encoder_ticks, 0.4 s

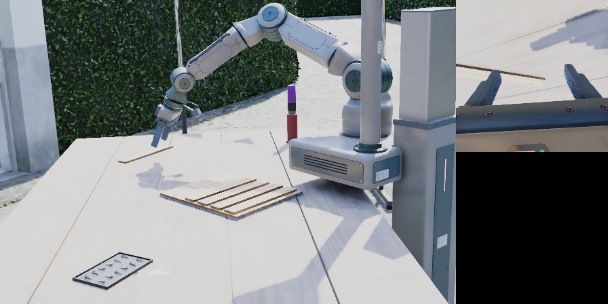R joints -3 61 44 81 -61 34 30, 664 345 78, 32 26 -91, -62 78 1, 90. Torso joints 505. Base. Camera -1156 1461 574, 77 -59 -25, -62 -78 -4
2018,2747,2547,2971,1354,2433,2387,90,505,0,0,2048

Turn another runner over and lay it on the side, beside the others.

1956,2829,2492,2755,1338,2442,2474,90,506,0,0,2048
